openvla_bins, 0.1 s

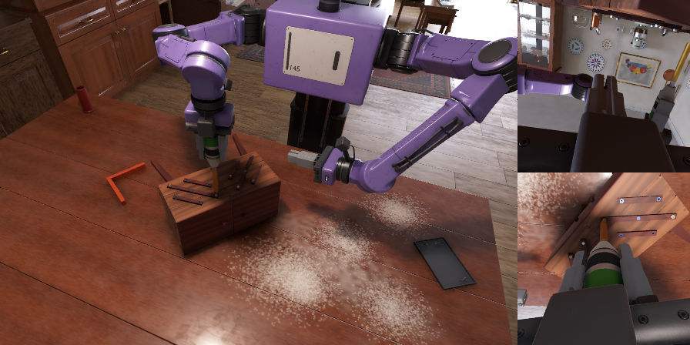R -105 -45 746, -3 73 68, -99 -11 7, 37. L 92 -41 851, -88 -24 42, -47 60 -65, 2. Base. Camera 785, 3 -72 -69

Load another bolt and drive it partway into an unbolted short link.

141 118 129 128 128 128 73 126 128 129 128 128 128 0 128 128 128
